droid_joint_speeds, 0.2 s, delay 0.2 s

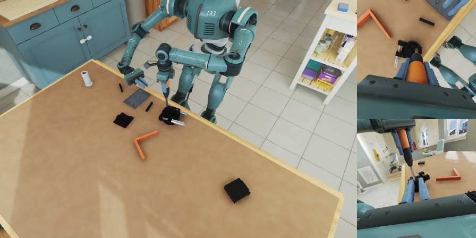R joints 32 43 -50 81 -32 55 -103, 481 -103 140, 14 99 -3, 99 -14 0, 13. L joints 89 21 -87 89 -91 93 0, 478 55 214, 0 0 -100, -93 -38 0, 35. Torso joints 400. Base. Camera 1117 650 1019, -50 -40 -77, -63 78 0

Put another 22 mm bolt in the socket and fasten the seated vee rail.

[0.00, 0.00, 0.00, 0.00, 0.00, 0.00, 0.00, 0.88, -0.01, 0.01, 0.00, 0.02, -0.01, -0.01, 0.01, 0.77, 0.000, 0.000, 0.000, 0.00]
